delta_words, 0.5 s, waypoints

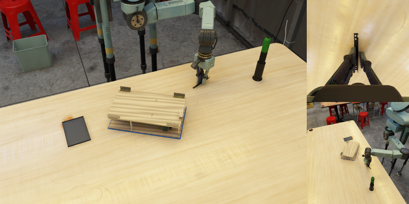R 215 934 1150, 0 100 0, 68 0 -73, 10. Base. Camera 1713, -2 68 73, 100 3 0

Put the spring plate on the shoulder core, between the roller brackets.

R left 3 up 3 away 3 tipaway 0 close 2
